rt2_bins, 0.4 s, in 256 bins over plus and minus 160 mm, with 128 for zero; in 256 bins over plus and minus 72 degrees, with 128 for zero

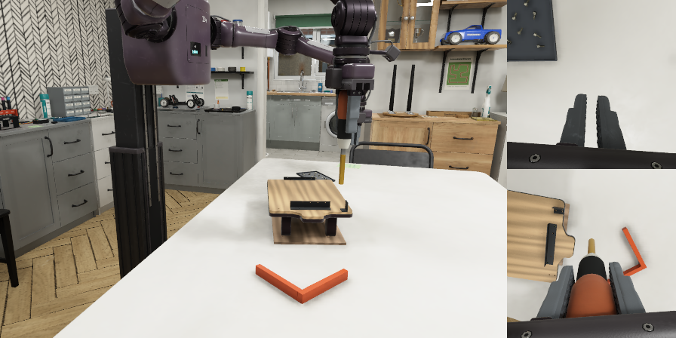R 612 -320 298, 0 -1 -100, 51 -86 1, 35. L 619 328 156, 0 -1 -100, 86 51 0, 10. Base. Camera 643 -1092 395, -28 93 -25, 96 29 1

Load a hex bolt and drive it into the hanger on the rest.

0 128 127 128 128 128 128 254 128 127 129 128 128 128 232 128 137 129
